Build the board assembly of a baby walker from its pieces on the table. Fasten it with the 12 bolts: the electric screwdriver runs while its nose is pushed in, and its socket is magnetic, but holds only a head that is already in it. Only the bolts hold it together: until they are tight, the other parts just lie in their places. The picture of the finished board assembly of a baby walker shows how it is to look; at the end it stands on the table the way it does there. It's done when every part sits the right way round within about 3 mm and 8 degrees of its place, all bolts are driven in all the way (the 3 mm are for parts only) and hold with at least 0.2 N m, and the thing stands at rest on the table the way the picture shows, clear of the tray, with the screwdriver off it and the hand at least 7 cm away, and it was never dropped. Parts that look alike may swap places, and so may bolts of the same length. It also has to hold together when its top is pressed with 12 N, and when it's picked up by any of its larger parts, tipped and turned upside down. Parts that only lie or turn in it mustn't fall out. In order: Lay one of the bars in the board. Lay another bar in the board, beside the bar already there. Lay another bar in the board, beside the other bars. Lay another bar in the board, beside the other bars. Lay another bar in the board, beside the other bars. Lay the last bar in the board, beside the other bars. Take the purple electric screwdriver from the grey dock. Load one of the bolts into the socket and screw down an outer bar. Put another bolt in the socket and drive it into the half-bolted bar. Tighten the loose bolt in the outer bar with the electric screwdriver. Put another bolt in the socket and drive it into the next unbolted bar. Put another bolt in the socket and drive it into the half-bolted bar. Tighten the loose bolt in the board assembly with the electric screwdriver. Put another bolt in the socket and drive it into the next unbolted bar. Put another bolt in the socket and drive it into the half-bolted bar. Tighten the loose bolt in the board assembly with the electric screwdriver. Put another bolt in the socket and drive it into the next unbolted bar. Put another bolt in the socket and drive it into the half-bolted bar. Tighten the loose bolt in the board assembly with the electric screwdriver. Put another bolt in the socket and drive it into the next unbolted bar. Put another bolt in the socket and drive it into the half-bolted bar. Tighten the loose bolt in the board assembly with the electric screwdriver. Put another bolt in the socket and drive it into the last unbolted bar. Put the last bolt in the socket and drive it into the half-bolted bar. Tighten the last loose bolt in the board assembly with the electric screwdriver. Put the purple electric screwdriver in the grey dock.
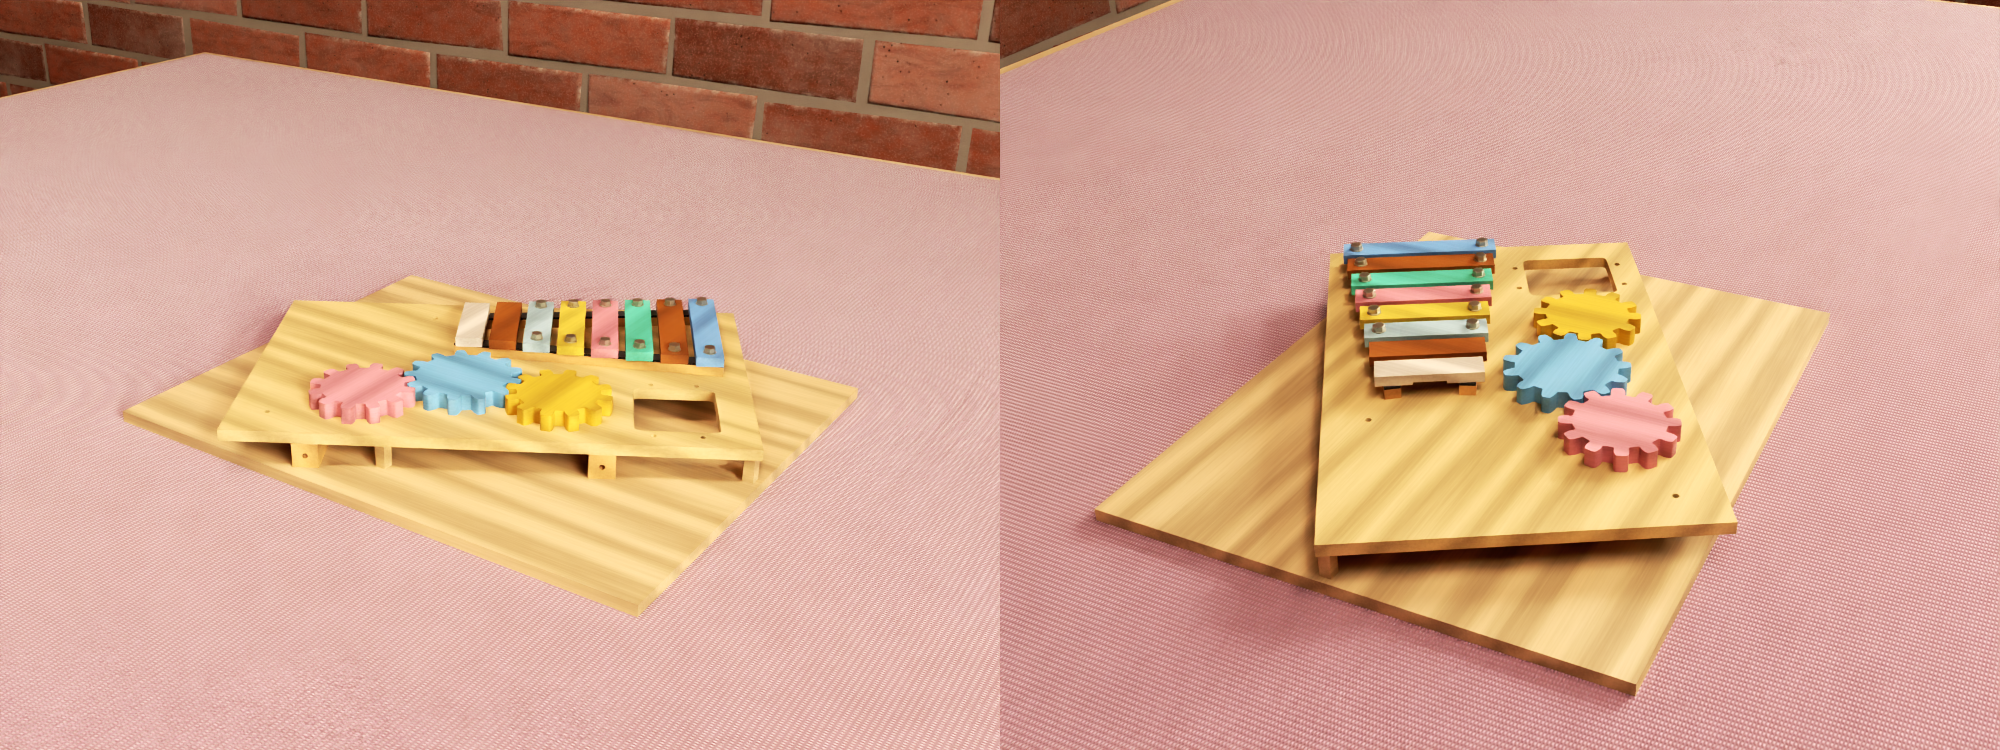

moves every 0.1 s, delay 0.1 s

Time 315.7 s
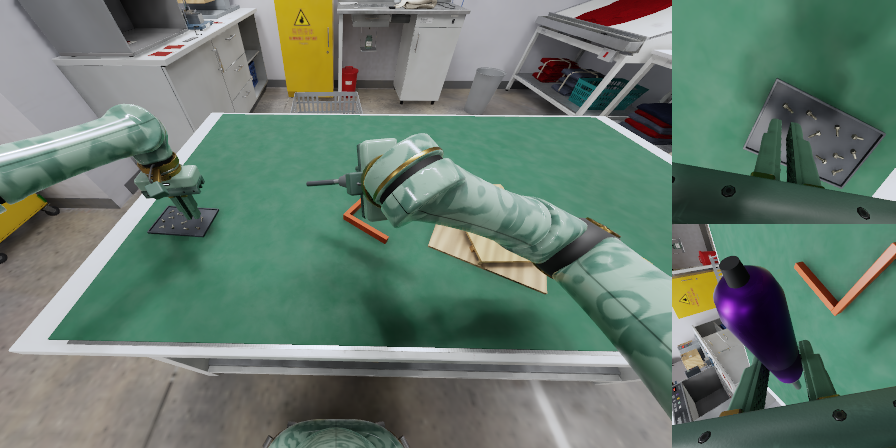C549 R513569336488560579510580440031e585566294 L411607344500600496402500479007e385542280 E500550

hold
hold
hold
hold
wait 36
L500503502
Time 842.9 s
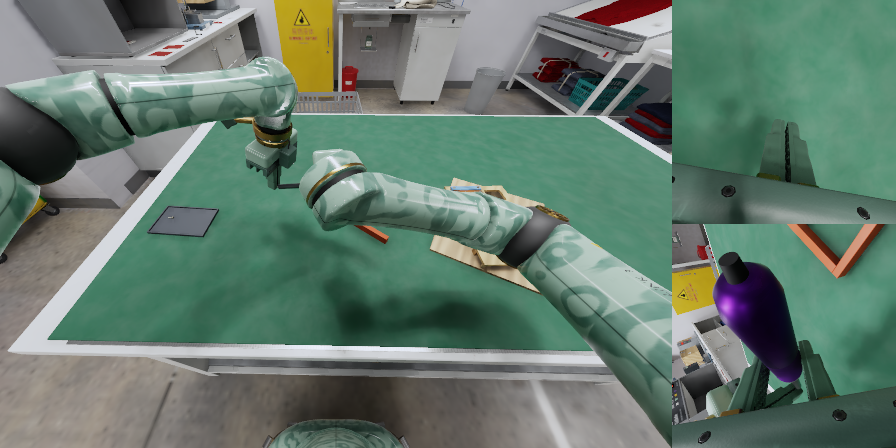C549 R495575341488559580509580441031e570565298 L464587353479597510541500591002e421527300 E500550

R498497500
R499498500
R499499499
hold
R499499499
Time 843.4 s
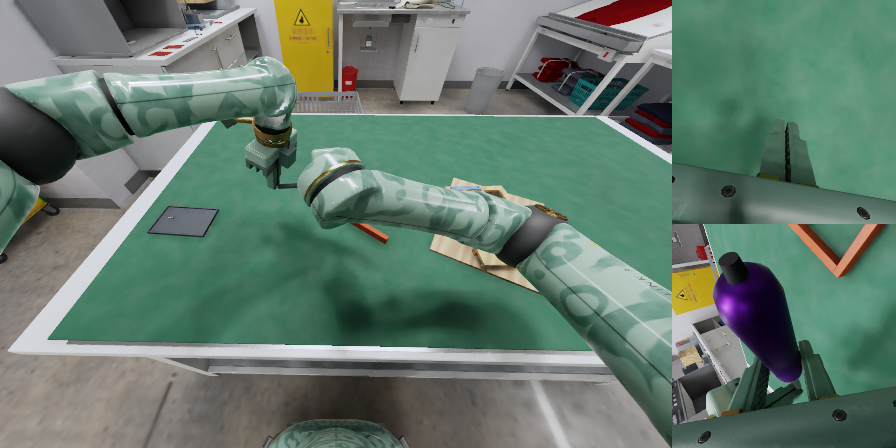C549 R495575341488560579510580441031e570565298 L463587353479597510541500591002e420527300 E500550

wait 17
R498499500
R496500500
R496500500
R496500500
R497500500
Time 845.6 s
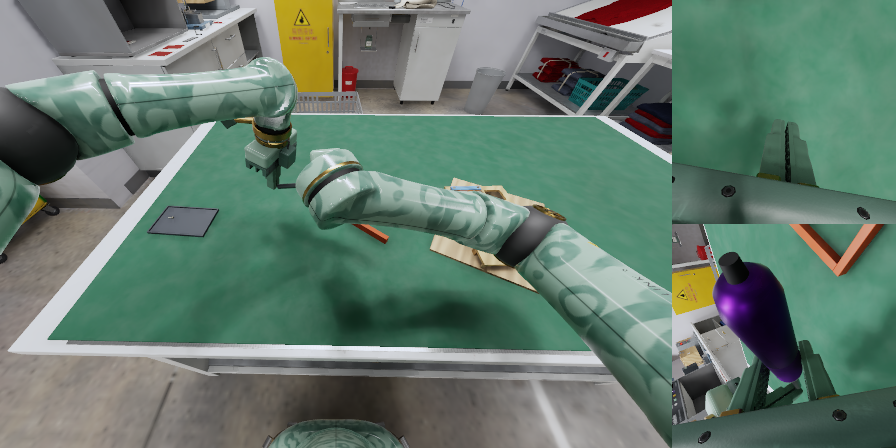C549 R494576341488560579510580441031e569565298 L463587353478597510541500591002e420527300 E500550

hold
R499499499
R500497498 L502500498
R502497498
R500499499500500500500 L500499499500500500500
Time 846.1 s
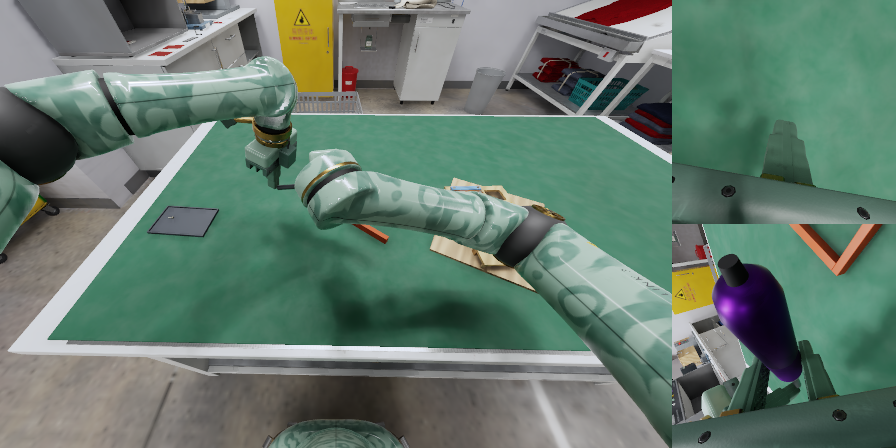C549 R494576341488560579510580441031e569565298 L464587353479597510541500591000e421527300 E500550

hold
hold
hold
hold
hold
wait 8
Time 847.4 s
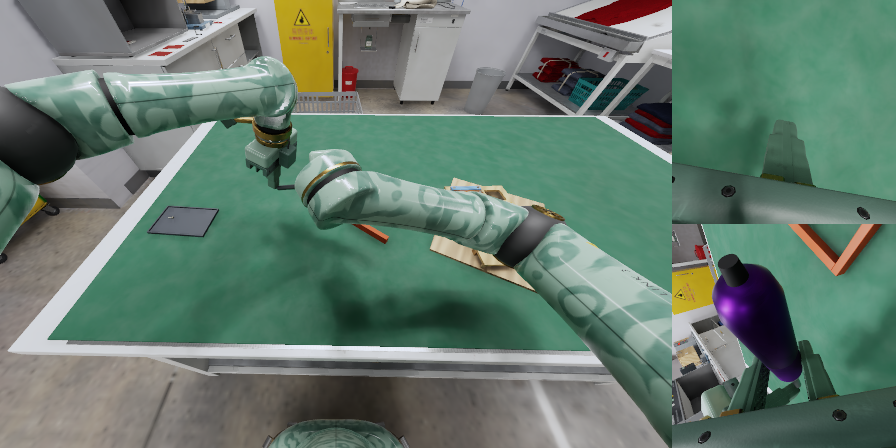C549 R494576341488560579510580440030e569565298 L463587353479597510541500591000e420527300 E500550

hold
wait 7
L500499500500500500514
L500499499500500500509
L500499499
hold
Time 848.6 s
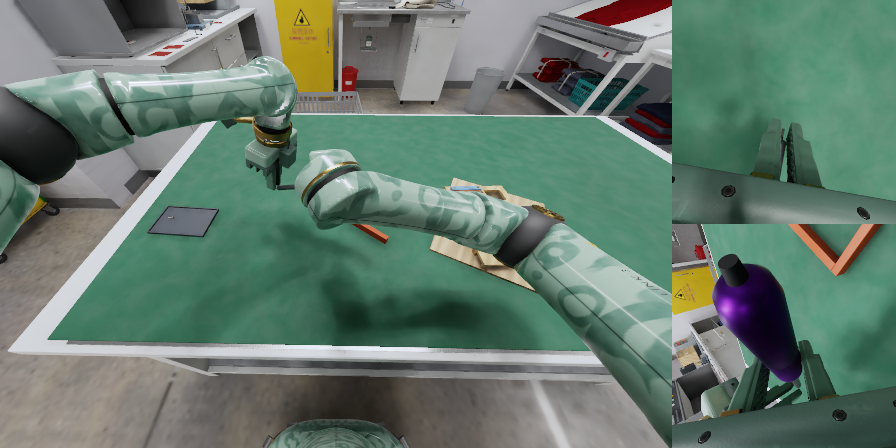C549 R494576341488560579510580440030e569565298 L463586353479597510541500591008e420527300 E500550

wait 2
R501498499
R505496497
R510494494
R512494493
R511494494
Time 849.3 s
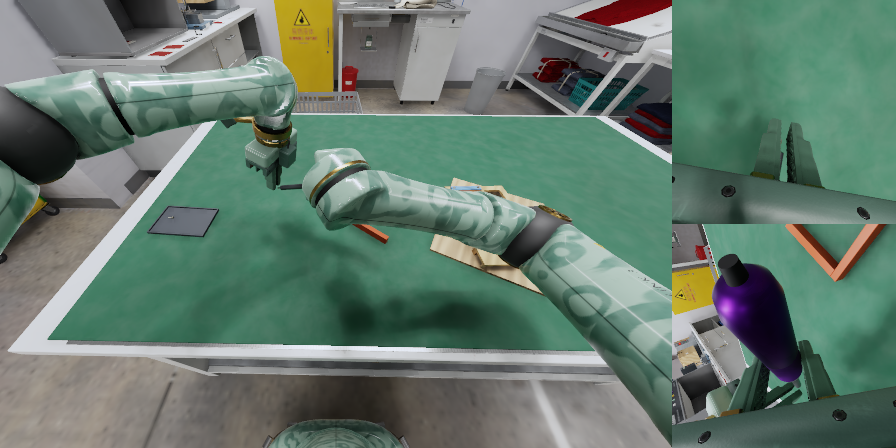C549 R497575339488560579510580441030e572565298 L463586353479597510541500591008e420527300 E500550

hold
hold
R500499499
hold
hold
hold
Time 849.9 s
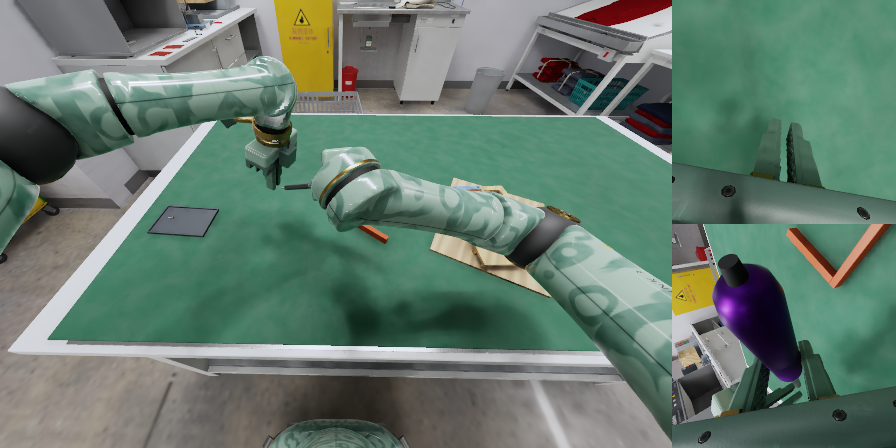C549 R499574339488560579510580440030e574565297 L463586353479597510541500591008e421527300 E500550

hold
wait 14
R501498499 L499499499
R510495500499497497500 L491500502
R521492502496495493500 L482501506
R533490504494492488500 L472502503500498499500
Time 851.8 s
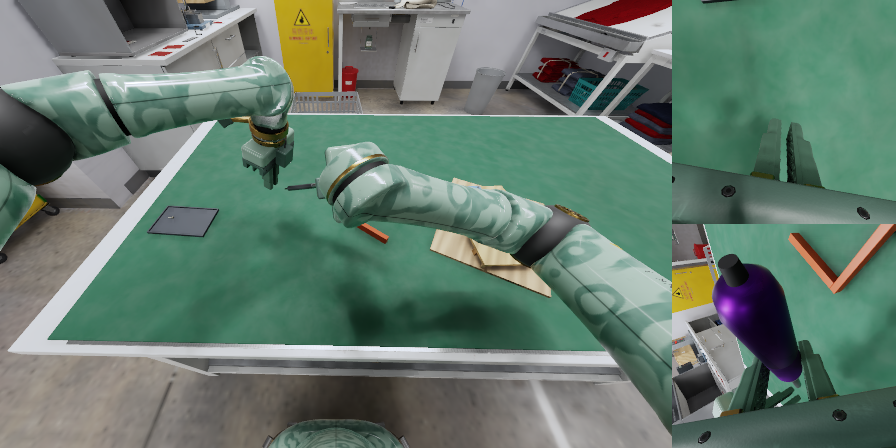C549 R504572339488563576517577439030e578562297 L459587354479597510541500591008e418528300 E500550

R541488506493490485500 L463503498499496498500
R545487505493490484500 L458505496499495497500
R547487505493489484500 L456507497499494496500
R549488505494489483500 L455508497499494496500
R549489506496489482500 L454508496499494497500
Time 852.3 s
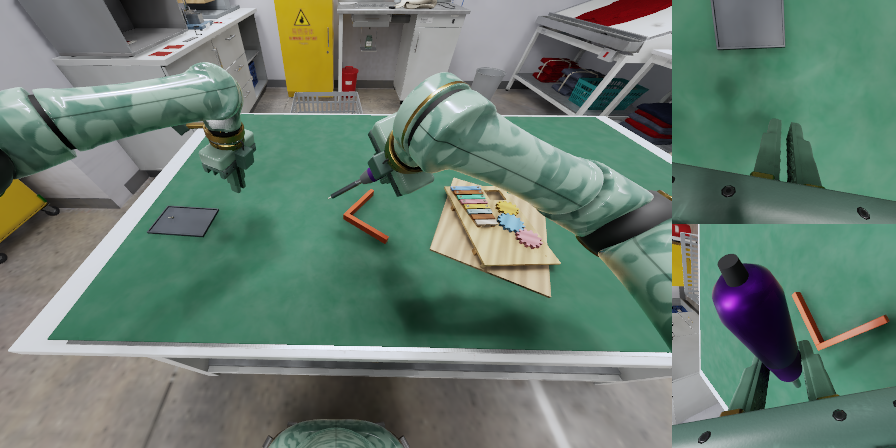C549 R528567342494576565551559437030e597552293 L437590353484598507532499595008e401531292 E500550

R550491508497489481500 L454510495499494497500
R550492509498489481500 L455511495499494497500
R550492508500489481500e524500483 L454512496499495497500
R551490507501489481500 L453514496499495497500
R552491507502488481500 L453515496499494497500
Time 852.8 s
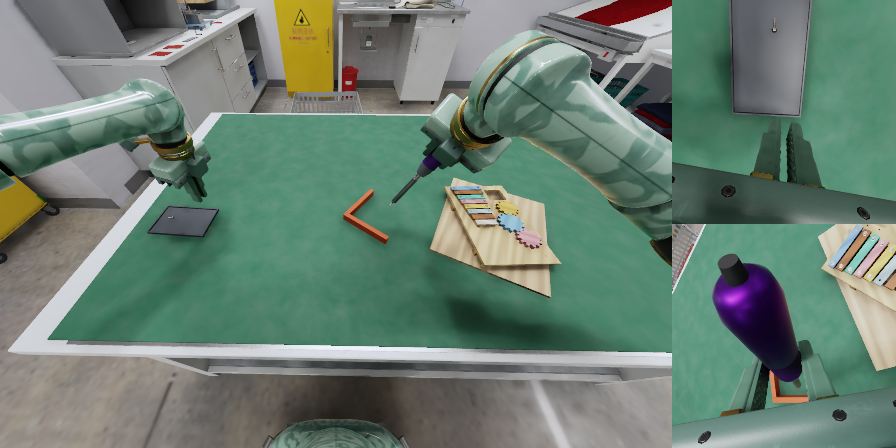C549 R556562347508577563580533450031e611550284 L411597351490599503522499597008e388536283 E500550

R551493507504488481500 L456516496499494497500
R550495507505489482500 L458515495500495497500
R548497507506489482500 L461514495500495497500
R543501506506490484500 L468512496500496498500
R535506505505491487500 L477508498500497499500
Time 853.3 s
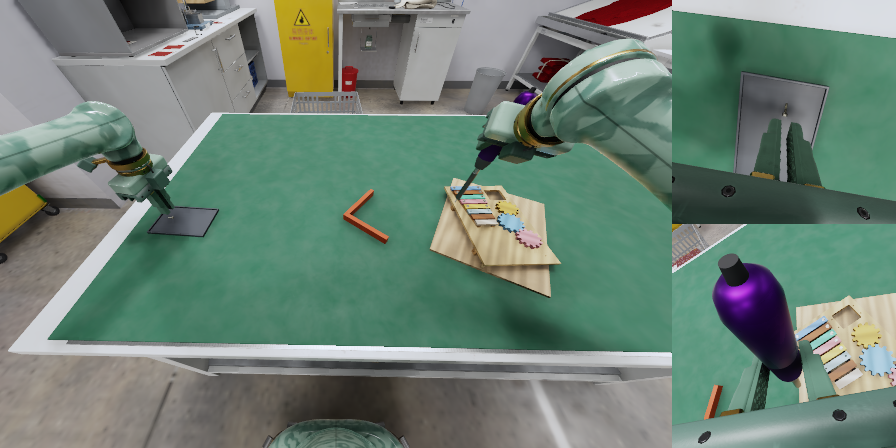C549 R580561351517568571595508469030e622552273 L390605349495600501513500599008e383541278 E500550

R521511503503494492500 L488504500
R508514500 L496501500
R501510499501500500500
R500503499 L500499499
hold
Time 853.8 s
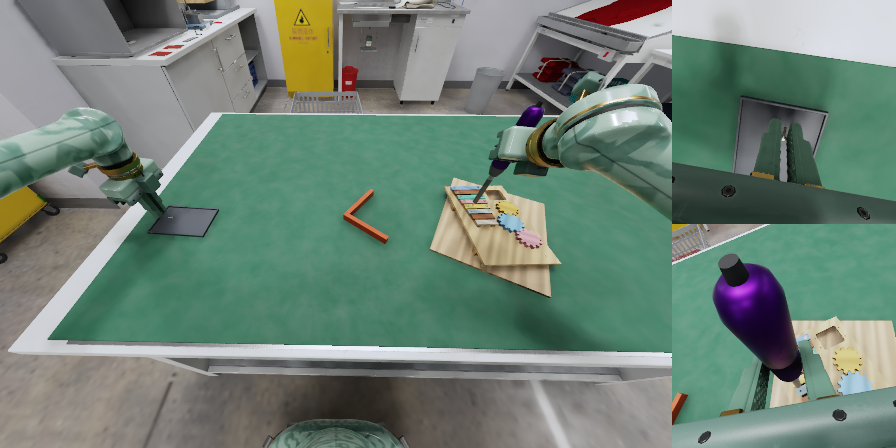C549 R588567353519563575597500476030e627554264 L386607349496600501511500599008e382542277 E500550

hold
hold
hold
hold
hold
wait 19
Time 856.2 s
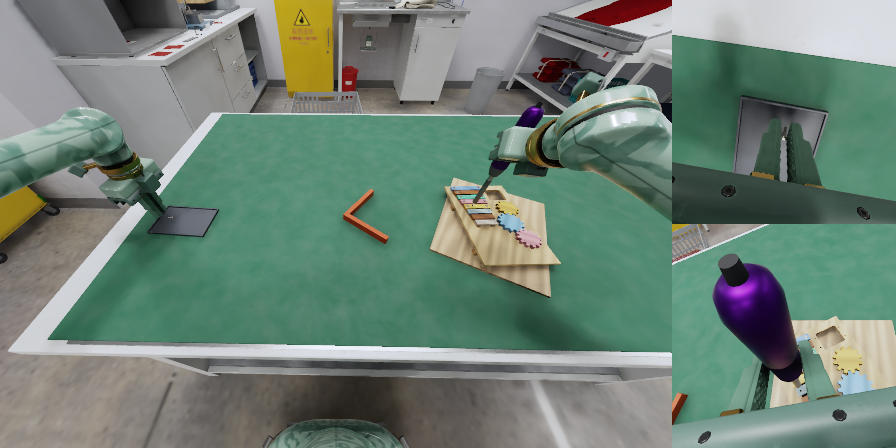C549 R588567353519563575597500476030e627555263 L386607349495600501511500599008e382542277 E500550

hold
hold
hold
hold
hold
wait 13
